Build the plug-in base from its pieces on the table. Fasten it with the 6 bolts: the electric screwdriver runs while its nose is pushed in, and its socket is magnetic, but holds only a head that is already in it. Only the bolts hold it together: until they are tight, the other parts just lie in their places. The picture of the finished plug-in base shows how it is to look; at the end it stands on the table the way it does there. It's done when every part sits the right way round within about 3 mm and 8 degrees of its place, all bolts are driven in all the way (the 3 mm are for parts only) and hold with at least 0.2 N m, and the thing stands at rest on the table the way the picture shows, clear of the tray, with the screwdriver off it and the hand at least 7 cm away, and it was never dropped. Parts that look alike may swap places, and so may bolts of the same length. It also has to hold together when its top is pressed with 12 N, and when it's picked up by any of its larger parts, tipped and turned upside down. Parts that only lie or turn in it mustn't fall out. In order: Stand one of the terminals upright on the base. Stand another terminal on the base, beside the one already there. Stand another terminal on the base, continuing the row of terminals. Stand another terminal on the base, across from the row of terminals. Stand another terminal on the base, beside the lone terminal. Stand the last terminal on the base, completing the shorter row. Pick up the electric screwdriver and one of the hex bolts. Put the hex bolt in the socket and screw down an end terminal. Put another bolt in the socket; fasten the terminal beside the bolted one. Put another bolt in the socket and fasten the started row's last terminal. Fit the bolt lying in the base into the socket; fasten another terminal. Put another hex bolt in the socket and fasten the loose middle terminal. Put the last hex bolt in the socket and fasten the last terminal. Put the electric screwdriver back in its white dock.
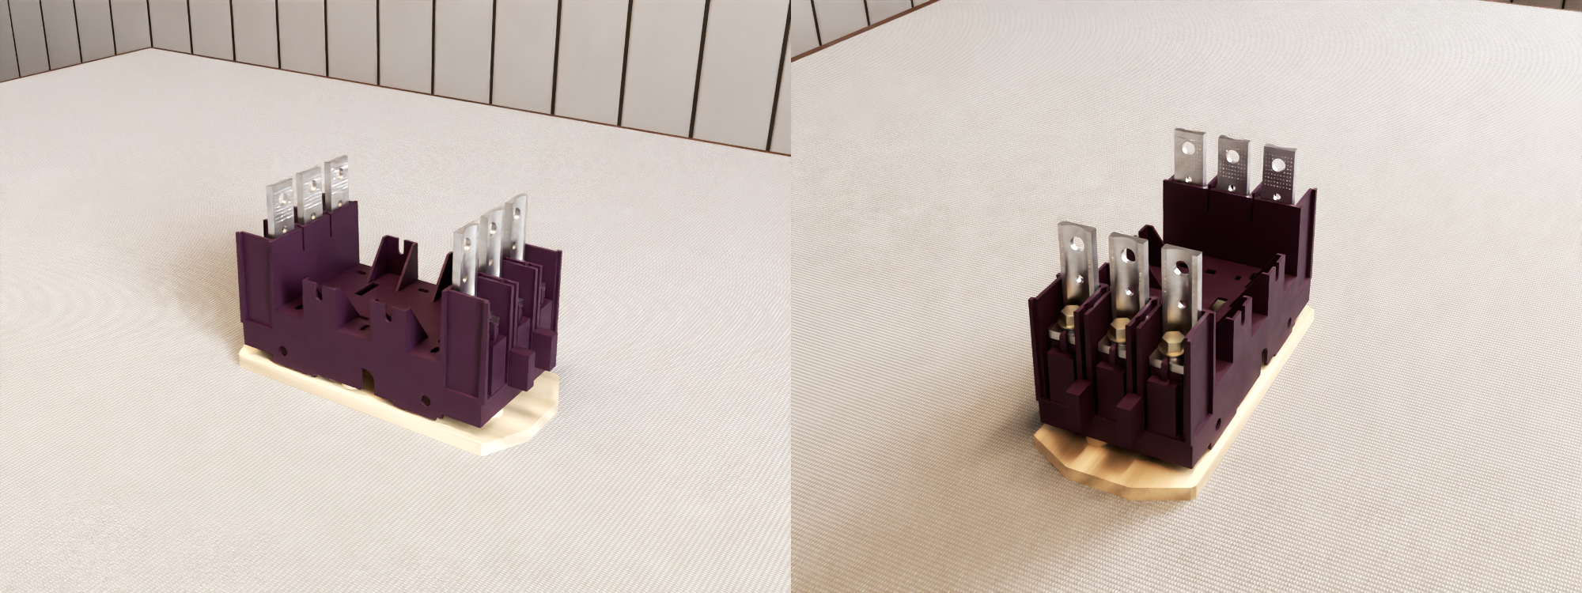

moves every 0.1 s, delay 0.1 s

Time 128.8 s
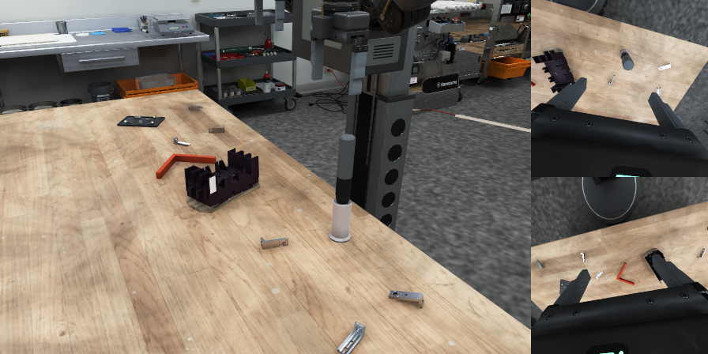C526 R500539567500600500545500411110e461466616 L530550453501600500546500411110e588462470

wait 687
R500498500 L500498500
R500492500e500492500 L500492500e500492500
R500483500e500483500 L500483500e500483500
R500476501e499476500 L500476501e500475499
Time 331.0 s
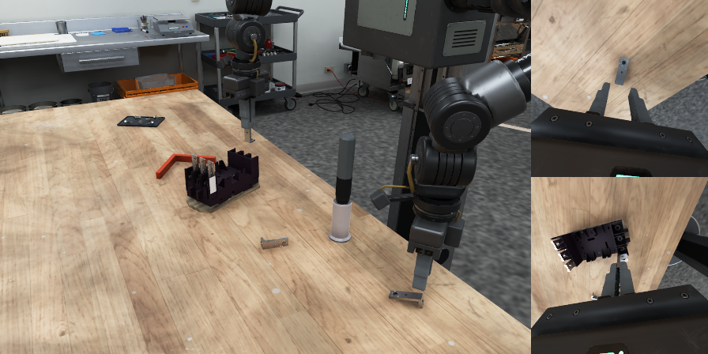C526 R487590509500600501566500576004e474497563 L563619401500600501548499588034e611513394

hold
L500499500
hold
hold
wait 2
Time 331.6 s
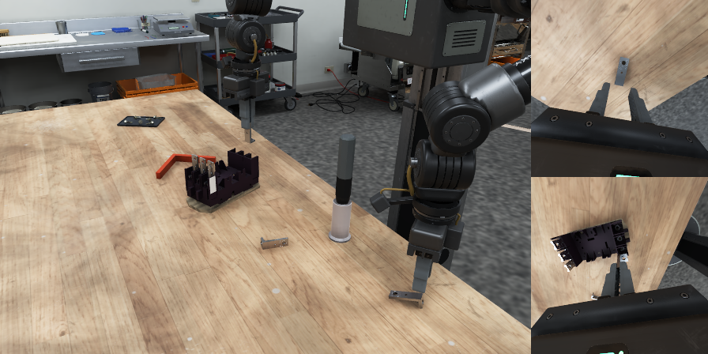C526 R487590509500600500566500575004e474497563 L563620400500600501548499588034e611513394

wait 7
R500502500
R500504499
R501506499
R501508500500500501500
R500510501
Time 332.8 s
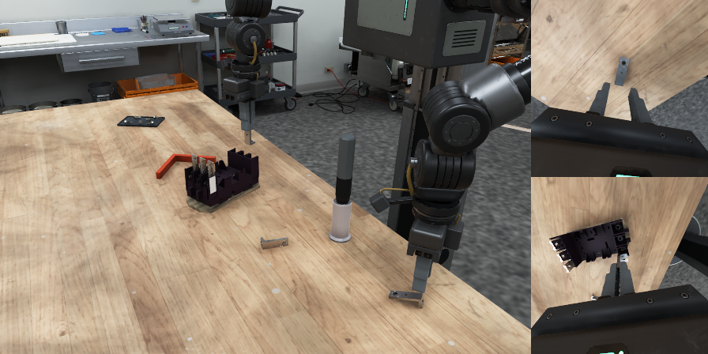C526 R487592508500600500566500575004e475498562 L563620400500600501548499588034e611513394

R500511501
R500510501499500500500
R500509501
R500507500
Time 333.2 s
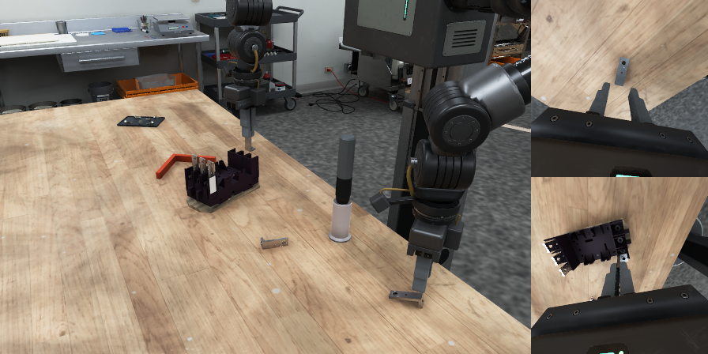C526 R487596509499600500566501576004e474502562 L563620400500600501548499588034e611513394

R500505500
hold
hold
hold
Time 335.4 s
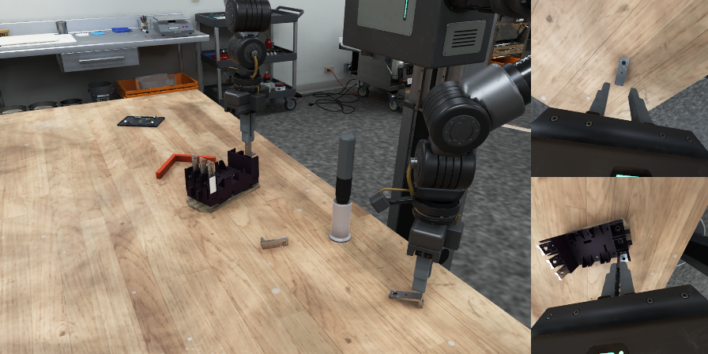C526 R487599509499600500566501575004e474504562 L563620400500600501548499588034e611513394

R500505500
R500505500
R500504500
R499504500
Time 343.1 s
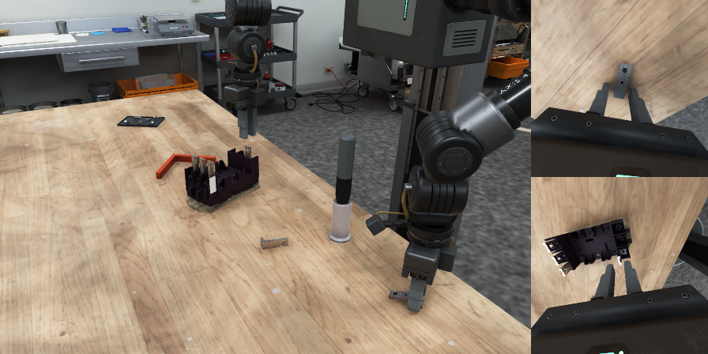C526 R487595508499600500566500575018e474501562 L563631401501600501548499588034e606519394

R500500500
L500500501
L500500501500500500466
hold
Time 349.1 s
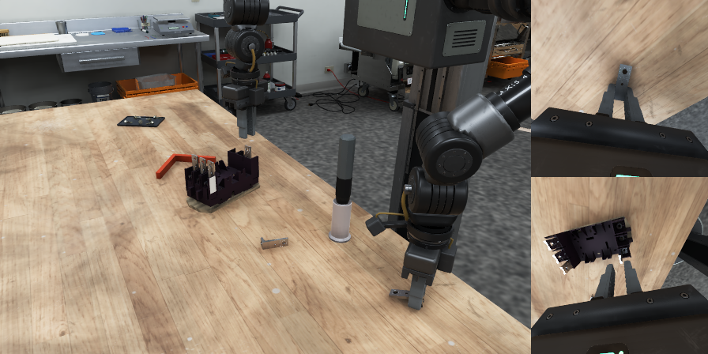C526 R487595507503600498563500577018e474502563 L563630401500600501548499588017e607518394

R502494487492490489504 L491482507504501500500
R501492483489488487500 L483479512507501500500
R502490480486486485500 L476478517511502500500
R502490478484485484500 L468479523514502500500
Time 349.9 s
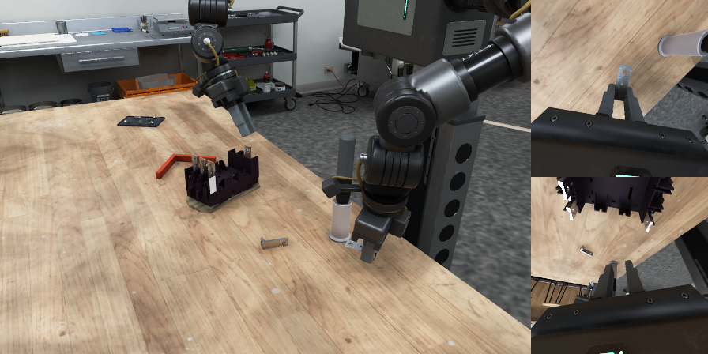C526 R489587490548582469530517594022e470510570 L540614418500593536552470580017e592514396

R502487478479488487500 L461481533519502502500
R503487479479489488500 L464482535519503502500
R505489480480490489505 L468482538519503502500
R507492481482493491500 L472480542519502502500
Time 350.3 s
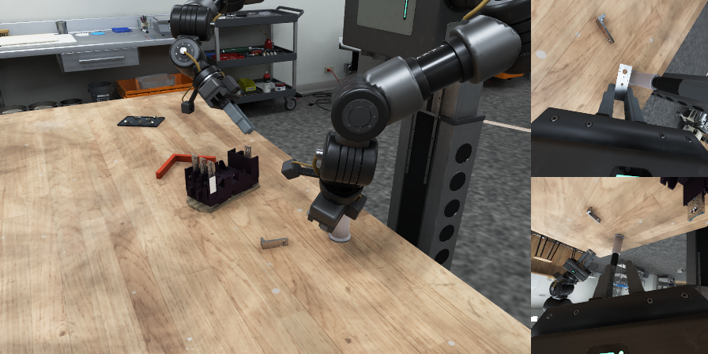C526 R490582481568560458520541589022e472516568 L524606433499580560556451566017e579517400

R509496483486495493500 L476479546519502503500
R510500486490497495497 L478478548519502503500
R510501489494498497500 L479479549520501503500
R508503493497499498500 L479480546519501503500
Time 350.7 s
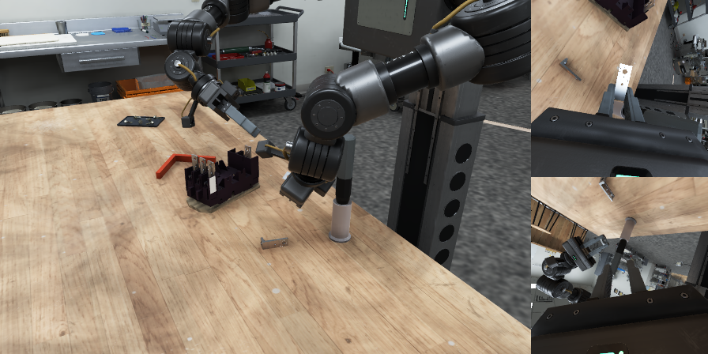C526 R494581475574548453518553583024e475522564 L514597452499560580560437549017e573522403

R504502496 L480483541517501503500
L483485535514501503500
R501500500 L487489527511500502500
L492492518508500501500
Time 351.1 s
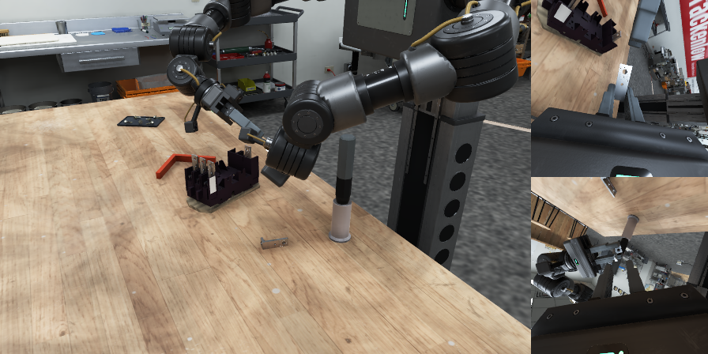C526 R495582473575547453518554582024e475523563 L507591468498542591563430534017e569529407

L495495510505500501500
L498498505
L500499502501500500500
hold
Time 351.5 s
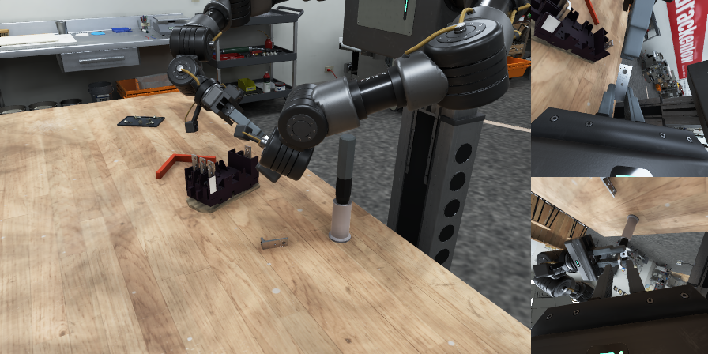C526 R495582473575547453519553582024e475523563 L506589470498538592563429531017e568530408

hold
L500500500
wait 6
R501501500
R502502499
R505504497
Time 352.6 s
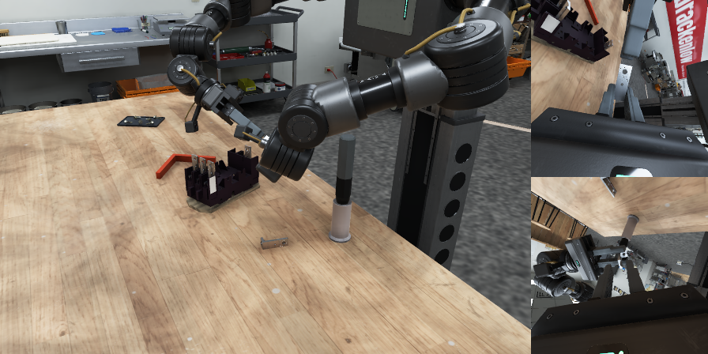C526 R495582473575547453519553582024e475524563 L506589470498538593563429531017e568530408

R508505496
R509505495
R509505495
R507504496
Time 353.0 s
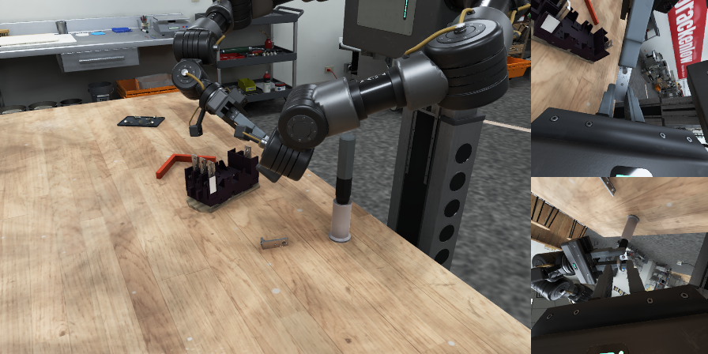C526 R498584471575547453519553583024e477526561 L506589470498538593563429531017e568530408

R504502498
R502501499
R501500500500500500476
R500500500
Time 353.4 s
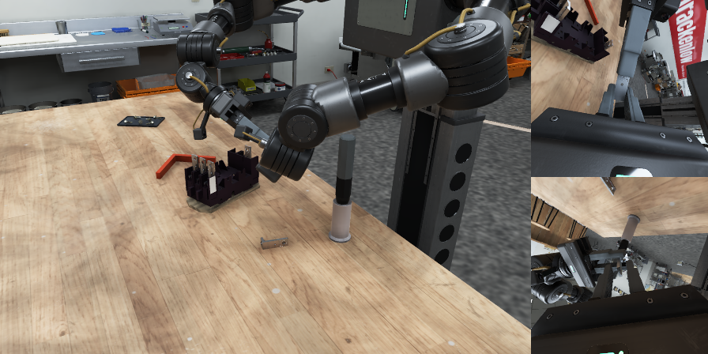C526 R500585470575547453519553583024e477526561 L506589470498538593563429531017e568530408

hold
hold
hold
hold
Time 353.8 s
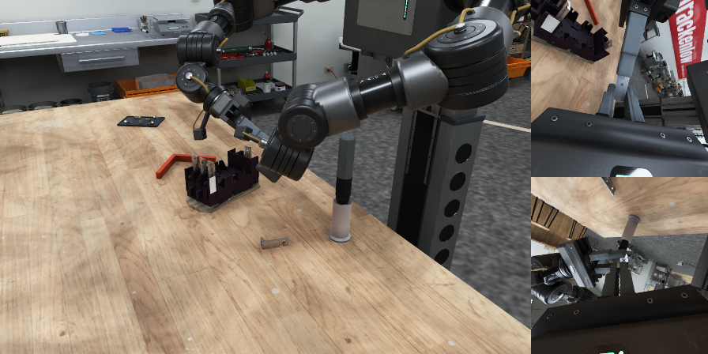C526 R500585470575547453519553583004e477526561 L506589470498538593563429531017e568530408

L500500500500500500517
hold
hold
hold
hold
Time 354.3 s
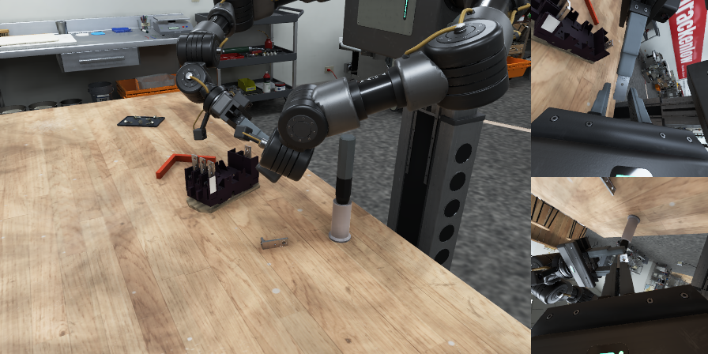C526 R500585470575547453519553583004e477526561 L506589470498538593563429531034e568530408

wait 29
L500498498
L500496494
L500495489
L500495485
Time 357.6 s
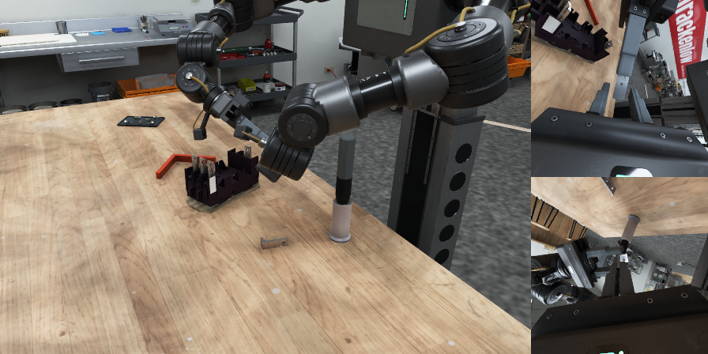C526 R500585470575547453519553583004e477526561 L506588468498538593563429530034e568529407

L501495482498499499500
R500499502501501501500 L500496481496499497500
R498498505504501502500 L500501482493498494500
R496495510508502504500 L499507487489496492500
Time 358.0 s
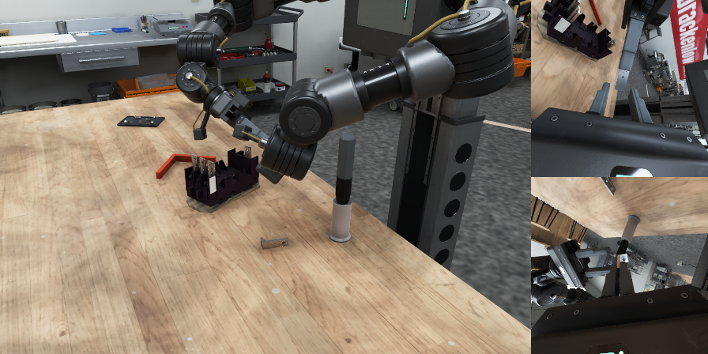C526 R500585471574548453519552583004e476525562 L506587461498541591561428534034e567524407

R494493515512504506500 L498513490484494489503
R492491520516507508500 L497516491481492487500
R491489525519509510500 L497519491479490486497
R488489528521510512500e491464514 L497520490478488486500
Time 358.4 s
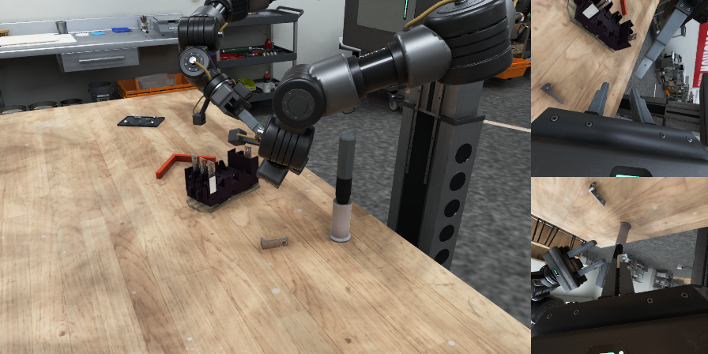C526 R497582478565563458521537590004e472516568 L505593456498562579544430556037e565520407

R487491530521511513500 L497519489477487487492e492490503
R487495531521513514500 L497519487477486488500
R486498532520514515500 L496518487477485490500
R486505533520514515500 L497520489477485491500
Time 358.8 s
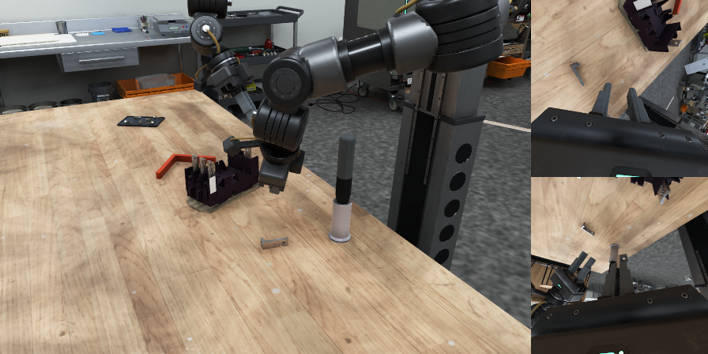C526 R492579491544585471533514593004e470502572 L503601451499584554518447583029e561518409

R485509533518515515500 L496518488477484492496
R486514532517516516500 L496519487478483494500
R487515530515515516500 L497519488479484495500
R489513526513513515500 L498520490481486496500
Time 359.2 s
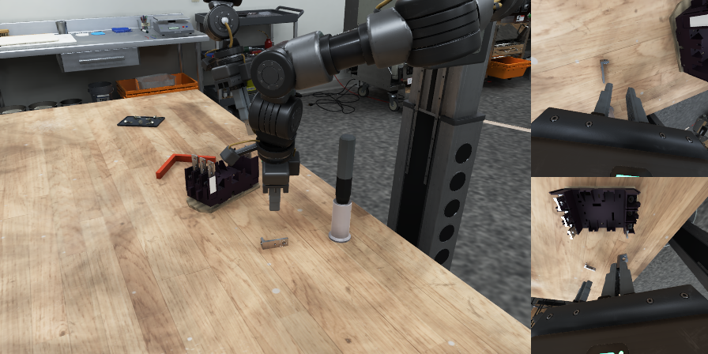C526 R485583504518598488552501585004e471497571 L502609446499597524492476597025e555518414

R491512521510511512500 L498520492484488498497
R493513516507508509500 L499519494488491499500
R495515510504505506500e504498491 L500515496492494500500
R498517504502503503500 L501512499495497500500
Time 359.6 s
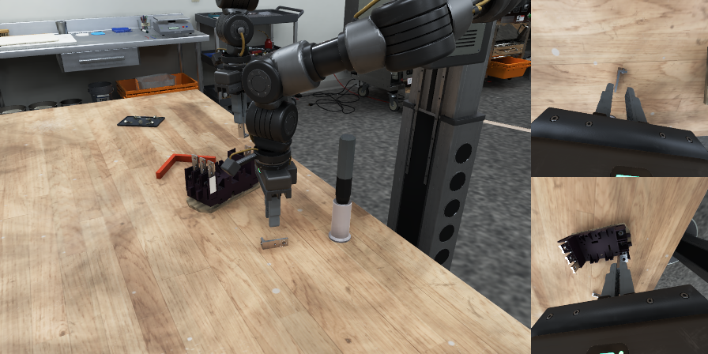C526 R482589513501600499564500577004e472496568 L501617443500600503476497597022e550521418

R500517500501501502500 L500508500
R501517499 L500504500
R500514499e501507497
R500510501
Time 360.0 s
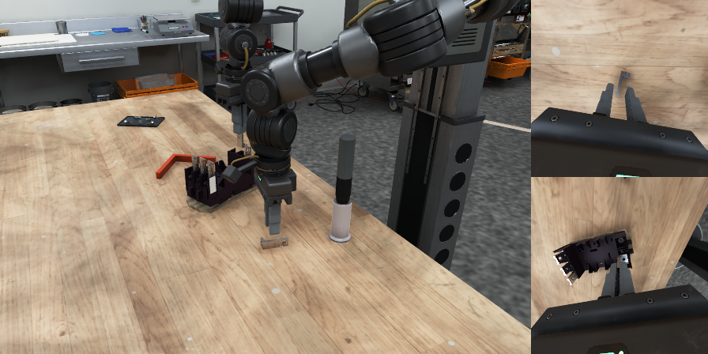C526 R481596513499600501565500576004e473500565 L501620442500600500474500597022e549523419

R501505501
hold
hold
hold
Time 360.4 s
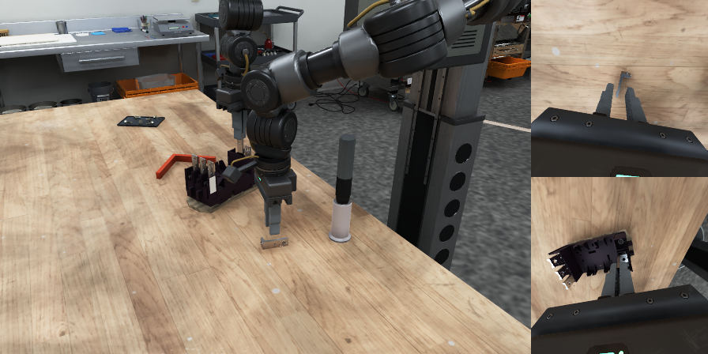C526 R482598513499600501565501576004e473500565 L501620442500600500474500597022e549523419

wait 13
R500501500
R500502500
R500503501
R500504501
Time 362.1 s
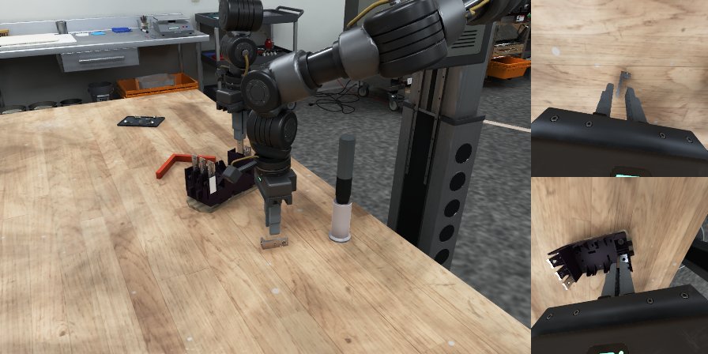C526 R482599513499600501565501576004e473501565 L501620442500600500474500597022e549523419

R500505501
R500506500
R500506499
R499506499
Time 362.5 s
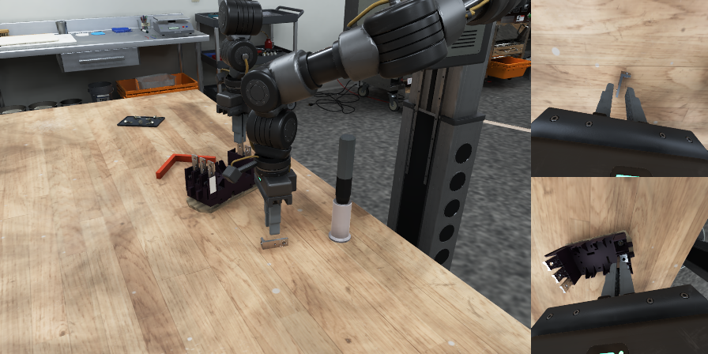C526 R482601513499600501565500576004e473503565 L501620442500600500474500597022e549523419

R499505499
R500505500
R500506499
R500506499
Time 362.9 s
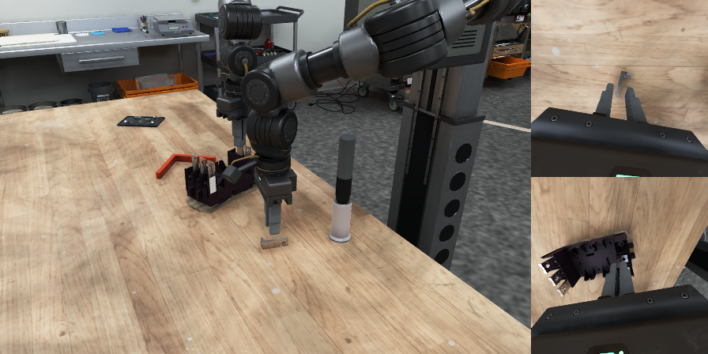C526 R481604513499600501565500576004e473505564 L501620442500600500474500597022e549523419

R499506500
R499505500
R499504500
R499504499
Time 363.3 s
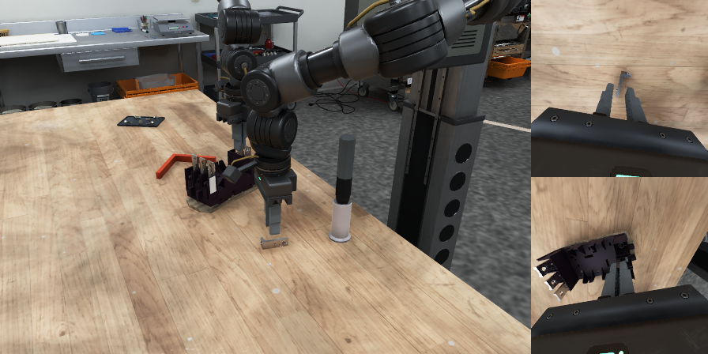C526 R481606513499600501565500576004e473506564 L501620442500600500474500597022e549523419

R500500500
hold
hold
hold
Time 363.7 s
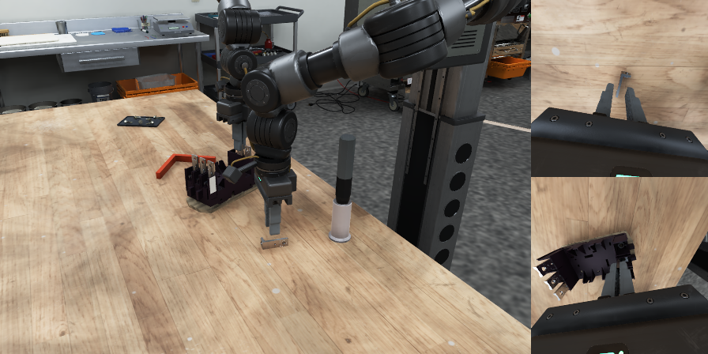C526 R481606513499600501565500576004e473506564 L501620442500600500474500597022e549523419

hold
hold
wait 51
R499500500500500500515
R499500500500500500514
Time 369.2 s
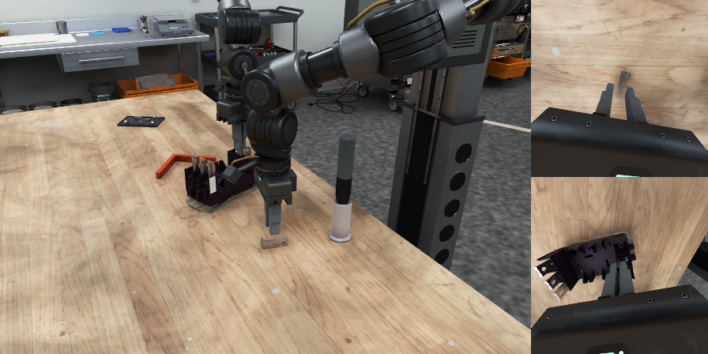C526 R481606513499600501565500576004e473506564 L501620442500600500474500597022e549523419

hold
hold
hold
R501498500 L500501500
R501495500 L500504500
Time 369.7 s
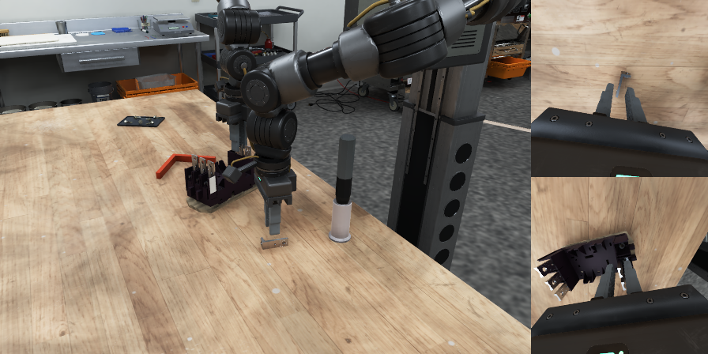C526 R481606513499600501565500576018e473506564 L501620442500600500474500597022e549523419

R500490500 L500509501
R500485500 L500513501
R500482500 L500516501
R500482500 L500516500
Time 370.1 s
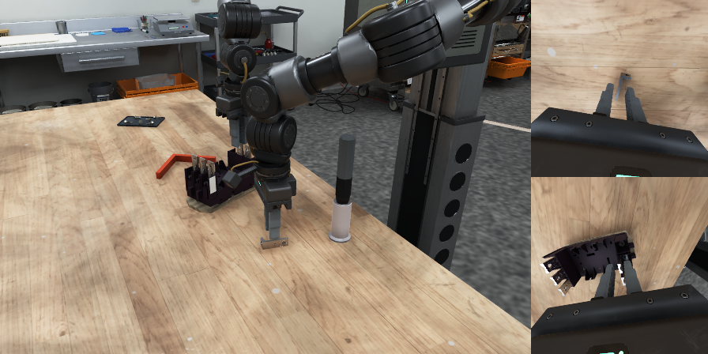C526 R481601513499600500565500576018e473502565 L501625443500600500474500597022e549526420

R500485500 L500515500
R501490500 L500512500
R501495500 L500508501
L500505500
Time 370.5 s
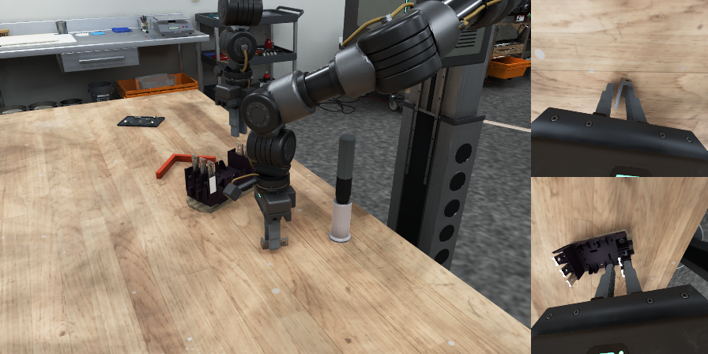C526 R481595513499600500565501576018e473499566 L501630443500600500474500597022e548529422

L500503500
hold
hold
L500499500500500500478
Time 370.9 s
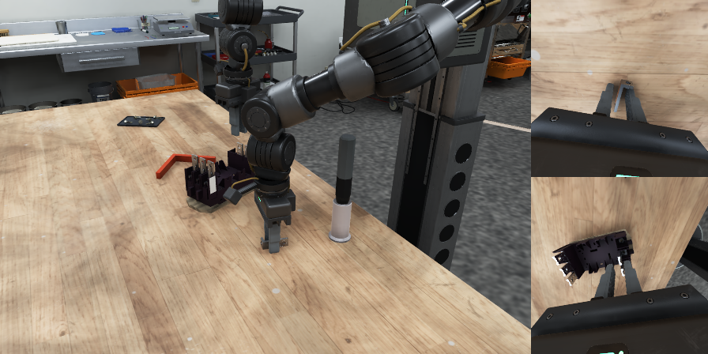C526 R481595513499600501565500576018e473499566 L501632443500600500474500597022e548530422

hold
hold
hold
hold
hold
